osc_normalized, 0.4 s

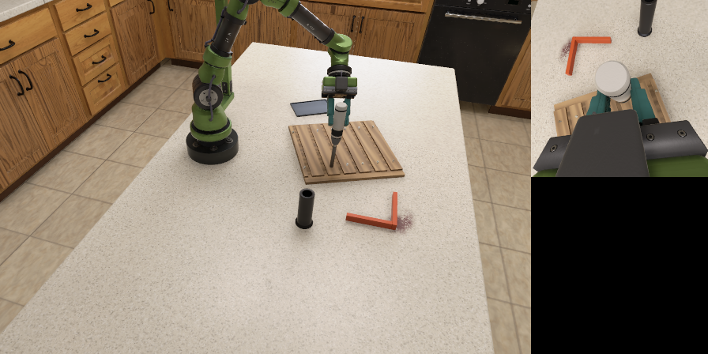R 393 16 178, 19 -69 -70, -96 -26 0, 32. Camera 465 -930 772, -22 72 -66, 95 30 1

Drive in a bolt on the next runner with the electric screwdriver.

[0.000, 0.000, 0.000, 0.000, 0.000, 0.000, 0.50]
